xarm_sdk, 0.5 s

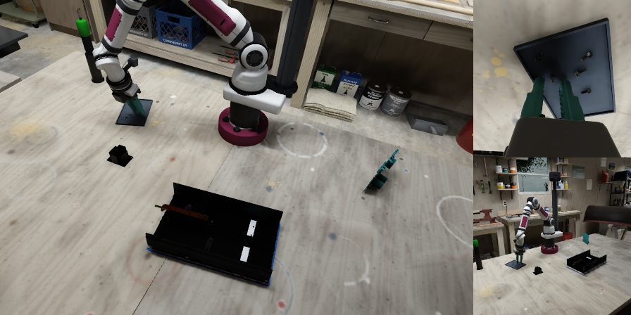R 99 -349 787, -34 1 -94, -5 -100 0, 17. Camera 760 214 1432, -67 -20 -72, -36 93 8
arm.set_servo_cartesian([99.4, -348.9, 787.5, 179.9, 19.7, -2.8])
arm.set_gripper_position(180)

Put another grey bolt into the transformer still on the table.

arm.set_servo_cartesian([121.7, -349.9, 797.0, 179.7, 48.7, -1.0])
arm.set_gripper_position(182)
